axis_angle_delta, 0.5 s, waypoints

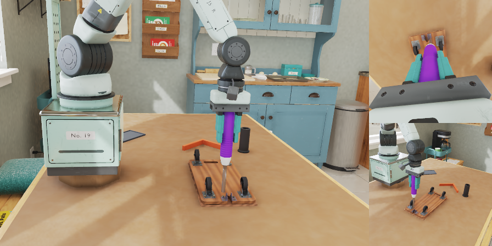R 383 -209 192, 0 -2 -100, -100 3 0, 32. Camera 144 -1027 453, 14 95 -26, 99 -14 4

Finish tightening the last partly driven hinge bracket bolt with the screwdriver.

position: 0.2 -0.1 -0.3; rotation: 0.95 0.29 0.10 0.7; gripper: 0.0
